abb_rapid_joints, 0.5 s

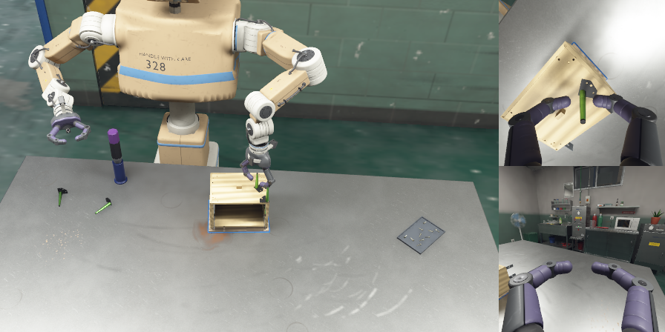R joints -26 52 -2 134 5 -7 133, 418 -278 312, 90 43 0, 43 -90 -1, 26, tips 0 -21 130, 0 21 131. L joints 104 39 -118 101 -68 6 24, 394 303 160, 0 -1 -100, 60 80 0, 30, tips 0 23 130, 0 -23 131. Torso joints 541. Base. Camera 1726 316 1416, -75 -2 -66, -5 100 3
T_ROB_R: MoveAbsJ [-26.2,52.0,-1.7,133.6,4.7,-7.3,133.4], vmax, fine, tool0;
T_ROB_R: g_MoveTo 25.9;
T_ROB_R: Set_thumb [0.0,-21.4,129.8];
T_ROB_R: Set_index [0.0,21.1,130.7];
T_ROB_L: MoveAbsJ [103.7,39.0,-118.1,100.7,-68.3,6.3,23.7], vmax, fine, tool0;
T_ROB_L: g_MoveTo 30.2;
T_ROB_L: Set_thumb [0.0,23.5,130.1];
T_ROB_L: Set_index [0.0,-23.3,130.9];
Set_torso [540.5];
Set_base [0.0,0.0,0.0];

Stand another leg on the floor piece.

T_ROB_R: g_MoveTo 25.7;
T_ROB_R: Set_index [0.0,20.2,130.5];
T_ROB_L: MoveAbsJ [103.7,39.0,-118.0,100.8,-68.3,6.3,23.8], vmax, fine, tool0;
T_ROB_L: g_MoveTo 0.0;
T_ROB_L: Set_thumb [0.0,8.8,123.9];
T_ROB_L: Set_index [0.0,-2.6,120.6];
Set_base [0.0,-0.1,0.0];
